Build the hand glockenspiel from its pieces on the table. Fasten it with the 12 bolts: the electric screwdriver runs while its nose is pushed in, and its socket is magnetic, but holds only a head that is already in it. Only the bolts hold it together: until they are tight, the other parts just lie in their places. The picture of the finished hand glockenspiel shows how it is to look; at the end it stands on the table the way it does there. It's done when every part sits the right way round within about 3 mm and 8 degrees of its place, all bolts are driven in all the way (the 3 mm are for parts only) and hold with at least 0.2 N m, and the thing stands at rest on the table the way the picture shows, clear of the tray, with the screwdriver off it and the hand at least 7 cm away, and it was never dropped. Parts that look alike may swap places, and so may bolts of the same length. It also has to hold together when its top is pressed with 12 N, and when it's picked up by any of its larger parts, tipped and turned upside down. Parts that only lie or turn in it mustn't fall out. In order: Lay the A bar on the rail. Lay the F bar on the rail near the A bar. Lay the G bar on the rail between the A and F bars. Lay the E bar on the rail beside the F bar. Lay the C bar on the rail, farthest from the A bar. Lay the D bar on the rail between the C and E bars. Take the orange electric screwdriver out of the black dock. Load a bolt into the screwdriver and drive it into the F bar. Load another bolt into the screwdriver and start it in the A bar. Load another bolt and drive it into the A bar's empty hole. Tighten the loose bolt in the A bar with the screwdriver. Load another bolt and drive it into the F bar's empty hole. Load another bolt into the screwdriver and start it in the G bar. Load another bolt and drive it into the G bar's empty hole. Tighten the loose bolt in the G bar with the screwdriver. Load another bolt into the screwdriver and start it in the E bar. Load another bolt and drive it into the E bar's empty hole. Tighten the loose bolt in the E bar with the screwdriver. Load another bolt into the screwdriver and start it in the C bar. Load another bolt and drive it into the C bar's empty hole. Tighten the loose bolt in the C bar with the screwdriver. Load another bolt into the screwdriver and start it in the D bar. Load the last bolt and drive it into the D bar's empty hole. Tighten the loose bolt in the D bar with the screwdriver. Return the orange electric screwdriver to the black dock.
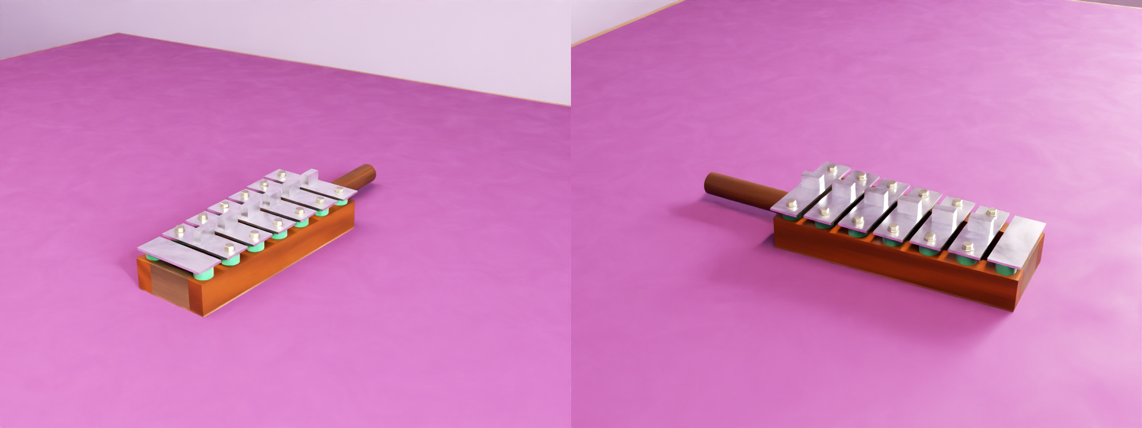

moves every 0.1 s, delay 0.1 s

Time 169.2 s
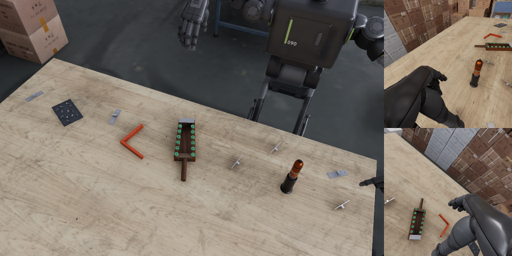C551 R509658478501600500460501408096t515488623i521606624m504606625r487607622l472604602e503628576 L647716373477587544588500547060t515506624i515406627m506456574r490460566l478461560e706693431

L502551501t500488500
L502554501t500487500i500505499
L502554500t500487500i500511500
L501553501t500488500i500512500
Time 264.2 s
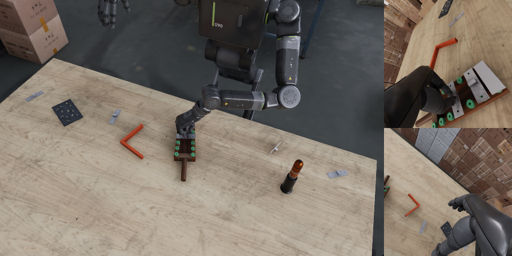C551 R436658509501600500460501408096t515488623i521606624m504606625r487607622l472604602e432628607 L497762454502599483600499503000t515464625i516446626m506456566r490459559l479459553e597720469

Lt501501500i500498500
Lt501502499i500497500
Lt500502499i499496500
Lt500506499i498485500m500500502r500500502l500500502
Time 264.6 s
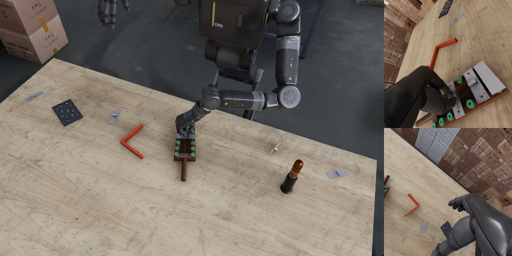C551 R436658509501600500460501408096t515488623i521606624m504606625r487607622l472604602e432628607 L497762454502599483600499503001t516467625i517447626m506456566r490459559l479459553e597720469

Lt499506499i497482499m500501505r500502503l500501504
Lt499504500i499492498m500500506r500501505l500501504
Lt499499500i500500499m500501505r500501504l500501504
L501499500t500497500i501505500m500500502r500500503
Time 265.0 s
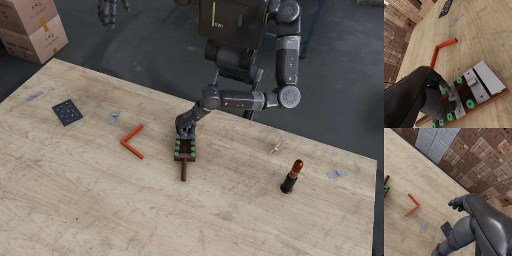C551 R436658509501600500460501408096t515488623i521606624m504606625r487607622l472604602e432628607 L497762454502599483600499503013t515472624i515433625m506456571r490460563l479460557e597720469

L501496500m500500502r500500502
L504492499501499501500i500502500e504495496
L510488498502498501500
L519487497503497502500t500501500i499498500
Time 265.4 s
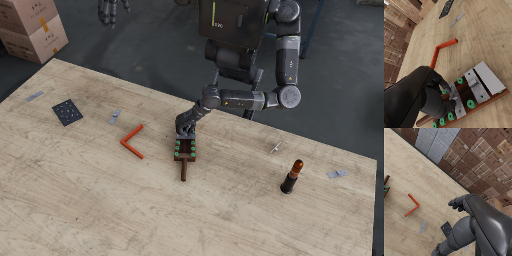C551 R436658509501600500460501408096t515488623i521606624m504606625r487607622l472604602e432628607 L498760454501599484600499504007t515469624i515438625m507456574r490460566l479461559e599719468

L532487495505494502500
L542489493507492503500
L550492491509490504500
L554495490510489505500
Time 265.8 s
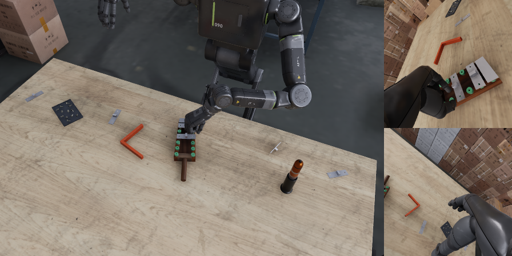C551 R436658509501600500460501408096t515488623i521606624m504606625r487607622l472604602e432628607 L511755452499600491599502513009t515470624i515436625m507456574r490460566l479461559e615718469

L557497490510488505500
L557499490510488504500
L557500490510489504500
L557500490510489504500
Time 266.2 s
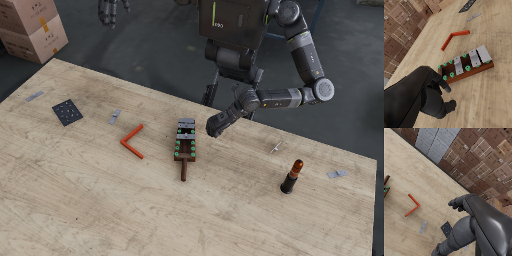C551 R437658509501600500460501408096t515488623i521606624m504606625r487607622l472604602e432628607 L533754449493600504595506529009t515470624i515436625m507456574r490460566l479461559e638713475

L555500491510489504500
L554500492510489504500
L555500493510489504500
L555499492510489505500
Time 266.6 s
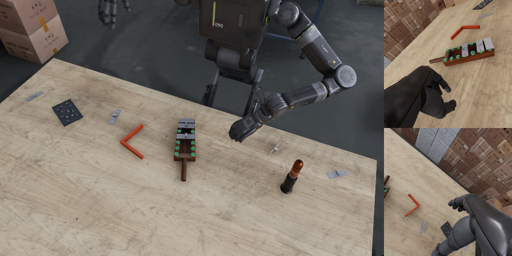C551 R437658509501600500460501408096t515488623i521606624m504606625r487607622l472604602e432628607 L556754446485598516589506545009t515470624i515436625m507456574r490460566l479461559e656701484

L557498492510489505500
L558500491510488504500
L556505490510488504500
L550513490510489504500
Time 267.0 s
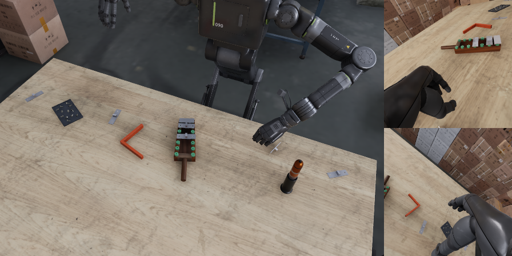C551 R437658510501600500460500408096t515488623i521606624m504606625r487607622l472604602e432628607 L579754443475593526580505559009t515470624i515436625m507456574r490460566l479461559e668686491

L544521490510490504500
L535526492509491504500
L525526496506493503500
L516521499504495502500
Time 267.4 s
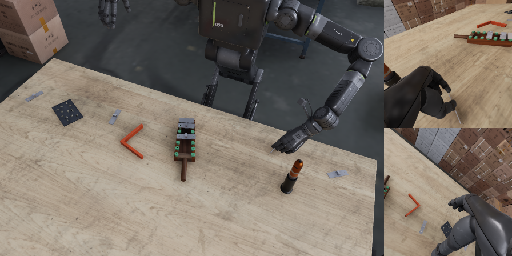C551 R437658509501600500460501408096t515488623i521606624m504606625r487607622l472604602e432628607 L596764440465587534571501571009t515470624i515436625m507456574r490460566l479461559e670685494

L508514499
L502508499501499500500
L500504499
hold
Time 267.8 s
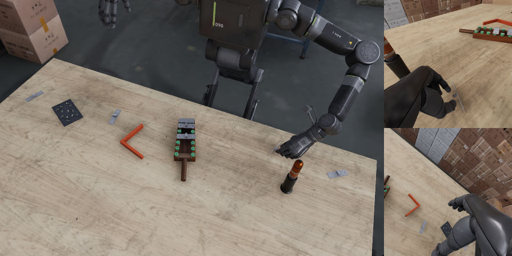C551 R437658510501600500460500408096t515488623i521606624m504606625r487607622l472604602e432628607 L598768440464586535569500573009t515470624i515436625m507456574r490460566l479461559e670688495

hold
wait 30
L499501499
L498503499
L496504500
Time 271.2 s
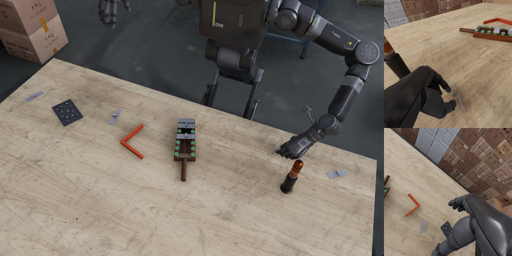C551 R437658510501600500460500408096t515488623i521606624m504606625r487607622l472604602e432628607 L598768440464587535569500573009t515470624i515436625m507456574r490460566l479461559e669689495

L496505502
L496505503
L496505503500500499500
L496504502
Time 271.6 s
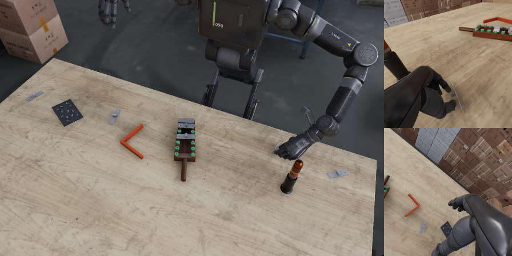C551 R437658510501600500460500408096t515488623i521606624m504606625r487607622l472604602e432628607 L597771441464587535569500573009t515470624i515436625m507456574r490460566l479461559e669691495

L498503502
Le500498498
L500501500
hold
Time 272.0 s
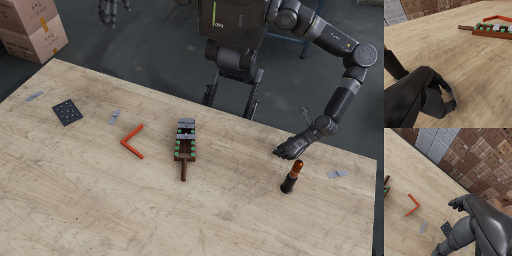C551 R437658510501600500460501408096t515488623i521606624m504606625r487607622l472604602e432628607 L596772441464587535569499573009t515470624i515436625m507456574r490460566l479461559e669691495

Lt500499500i500502500
Lt500496500i501505500
hold
Lt500496500i501505500
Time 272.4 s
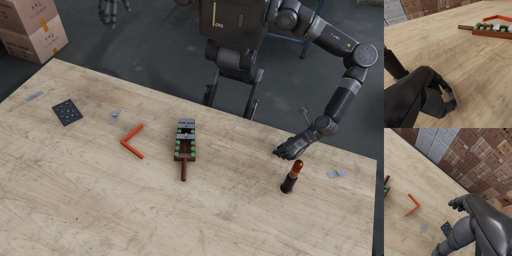C551 R437658510501600500460500408096t515488623i521606624m504606625r487607622l472604602e432628607 L596772441464587535569499573004t515467624i516440626m507456574r490460566l479461559e669691495

Lt500497500i500505500
Lt500497500i500505500
Lt500497500i500505500
Lt500496500i500502500
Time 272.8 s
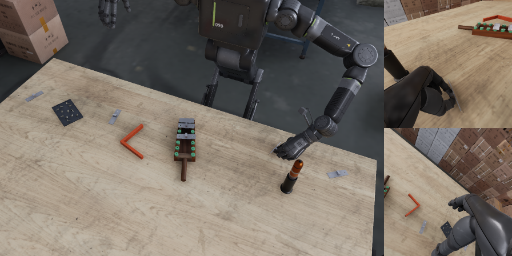C551 R437658510501600500460500408096t515488623i521606624m504606625r487607622l472604602e432628607 L596772441464587535569499573000t515465624i516444626m507456574r490460566l479461559e669691495

Lt500498499i501504498
Lt500495498i501507497m500500497r500500498l500500498
Lr500500497
L499499500498500499500t501494498m500500497l500500497
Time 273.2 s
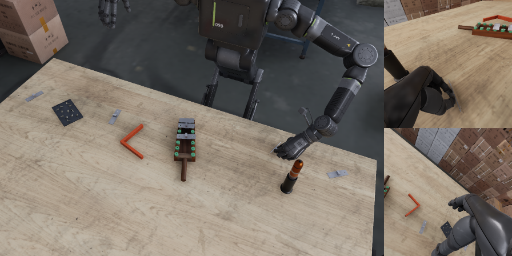C551 R437658510501600500460500408096t515488623i521606624m504606625r487607622l472604602e432628607 L596772441464587535569499573000t515464624i516445625m507456572r490460565l479461558e669691495

L498498500497500497500m500500497r500500497
L498497501495500494500t501494499m500500497r500500497l500499498
L498496501492500491500m500500497l500499498
L498495502490500489500m500500497r500499498l500499498
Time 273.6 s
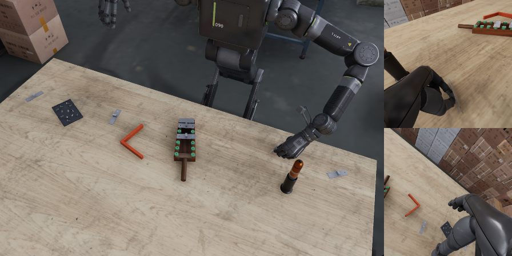C551 R437658509501600500460500408096t515488623i521606624m504606625r487607622l472604602e432628607 L596772441470591530569499573000t515464624i516445625m507456569r490460561l479460555e670686494

L497494502489500488500
L497494502489500488500
L496495502489501489500r500499499
L497497502489501489500
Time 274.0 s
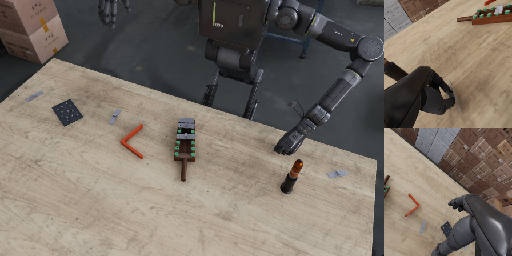C551 R437658510501600500460500408096t515488623i521606624m504606625r487607622l472604602e432628607 L596770442485598515569499573000t515464624i516445625m507456566r490459560l479459554e671680493

L497498502488500488500
L498499501487499486500
L497500501486499486500e499517506
L497500500485500486500
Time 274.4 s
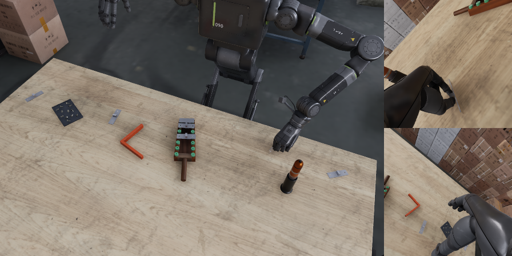C551 R437658510501600500460500408096t515488623i521606624m504606625r487607622l472604602e432628607 L595769442502600498569500573000t515464624i516445625m507456566r490458559l479459554e671683494

L497500501486500485500
L497500501486500485500
L497500502486500485500
L497501502486500485500
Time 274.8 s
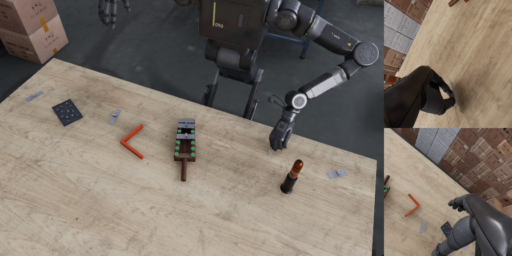C551 R437658510501600500460500408096t515488623i521606624m504606625r487607622l472604602e432628607 L595769442522595479569500573000t515464624i516445625m507456566r490458559l479459554e669693497

L497502502486500485500
L497502502487500486500
L498503502490500490500i501506499
L498503501494500494500
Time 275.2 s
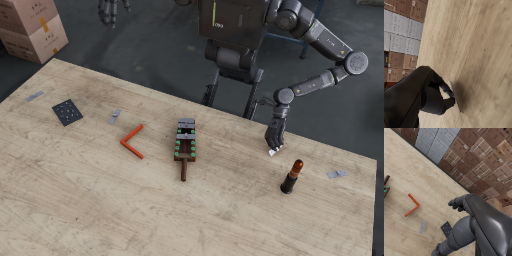C551 R437658510501600500460500408096t515488623i521606624m504606625r487607622l472604602e432628607 L595769442539584462569501573000t515464624i516445625m507456566r490458559l479459554e665705500

L499504501500500499500
L499503500505501505500
L500504500510500510500i501506498
L500503499512500512500t501494498
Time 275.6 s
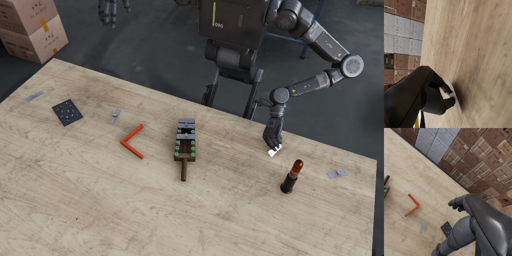C551 R437658510501600500460500408096t515488623i521606624m504606625r487607622l472604602e432628607 L594771443538585463569501572000t515464624i516446626m507456566r490458559l479459554e665703499

L501501499513500513500
L502500498514500514500
L502501498514500514500
L502500497514500514500
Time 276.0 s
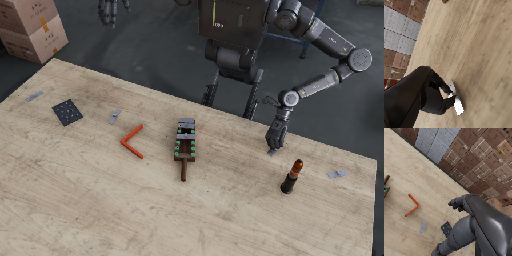C551 R437658510501600500460500408096t515488623i521606624m504606625r487607622l472604602e432628607 L594772444521596480569500573000t516463624i516446626m507456566r490458559l479459554e669693497

L502500497513500513500
L502501497511500512500
L501501498508500509500
L501501498505500506500
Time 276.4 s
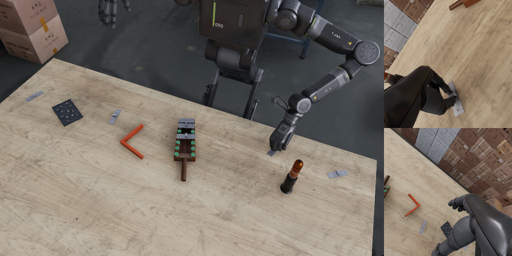C551 R437658510501600500460500408096t515488623i521606624m504606625r487607622l472604602e432628607 L594772443504600496569500573000t516463624i516446626m507456566r490458559l479459554e670686495

L500499499
L500498499
L500495499
L500493499501500500500
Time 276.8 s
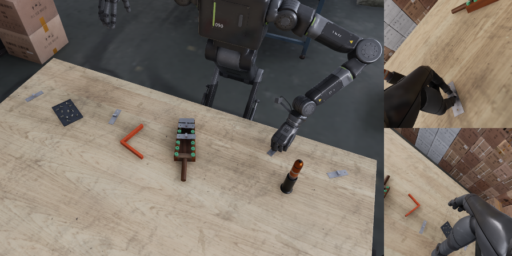C551 R437658510501600500460500408096t515488623i521606624m504606625r487607622l472604602e432628607 L594772443500600499569500573000t516463624i516446626m507456566r490458559l479459554e671684495

L499493500
L499495500
hold
hold
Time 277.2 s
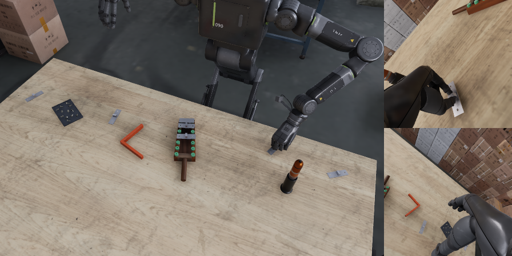C551 R437658510501600500460500408096t515488623i521606624m504606625r487607622l472604602e432628607 L594769443500600500569500573000t516463624i516446626m507456566r490458559l479459554e671683494

Lt500495498
hold
hold
hold
